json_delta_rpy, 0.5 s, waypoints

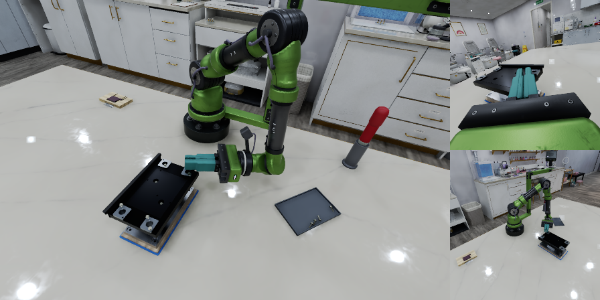R 276 87 109, 50 -86 9, -86 -51 0, 5. Camera 607 294 500, -70 -25 -67, -38 92 6

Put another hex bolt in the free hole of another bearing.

{"arm": {"position": {"x": -0.3, "y": 2.9, "z": 3.9}, "rotation": {"roll": 0.4, "pitch": 0.6, "yaw": 0.6}, "grip": 0.21}}
